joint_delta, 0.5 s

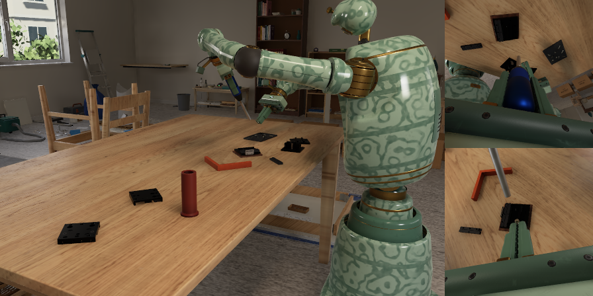R joints 89 42 -84 120 -129 52 5, 509 -15 125, 31 68 -67, 90 -43 -2, 2. L joints 114 32 -85 74 -91 111 41, 563 115 263, -22 -47 -85, 53 -79 30, 34. Torso joints 208. Base. Camera -100 1509 427, 44 -86 -25, -89 -46 0

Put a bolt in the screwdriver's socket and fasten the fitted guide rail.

R469450496459453474514501 L500501501501501500500466 B500500500
